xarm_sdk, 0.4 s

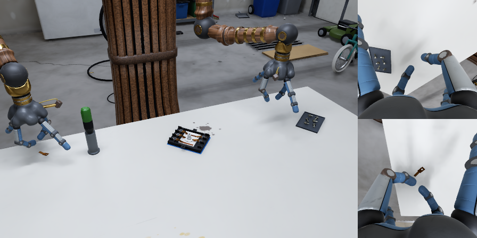R 368 -559 61, 0 0 -100, 74 -67 0, 15, tips 0 -17 163, 146 0 158, 0 17 162, -142 0 161. L 488 429 130, 0 0 -100, 0 -100 0, 34, tips 0 27 179, 146 0 157, 0 -26 179, -145 0 158. Base. Camera 1364 -362 745, -77 30 -56, 36 93 1
right.set_servo_cartesian([368.2, -558.8, 60.8, -179.9, -0.1, 47.8])
right.set_gripper_position(65)
right.move_thumb(0.0, -17.2, 162.6)
right.move_index(145.7, -0.2, 157.7)
right.move_middle(0.3, 17.4, 162.5)
right.move_ring(-142.4, -0.1, 160.8)
left.set_servo_cartesian([487.6, 429.2, 129.9, -180.0, 0.0, -0.1])
left.set_gripper_position(147)
left.move_thumb(0.0, 26.9, 178.8)
left.move_index(145.8, 0.1, 157.4)
left.move_middle(0.0, -26.4, 178.9)
left.move_ring(-145.5, -0.3, 157.8)
base.move(0.0, 0.0, 0.0)

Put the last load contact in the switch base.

right.set_servo_cartesian([377.1, -547.9, 35.5, -179.8, -0.2, 47.1])
right.set_gripper_position(64)
right.move_thumb(0.0, -17.5, 162.4)
right.move_index(145.8, -0.2, 157.6)
right.move_middle(0.3, 17.7, 162.7)
right.move_ring(-146.2, -0.1, 157.1)
left.set_servo_cartesian([487.7, 429.1, 129.9, -180.1, 0.0, -0.1])
left.move_thumb(0.0, 26.3, 178.7)
left.move_index(146.1, 0.1, 157.1)
left.move_middle(0.0, -26.4, 179.0)
left.move_ring(-145.8, -0.3, 157.6)
base.move(0.0, 0.1, 0.0)
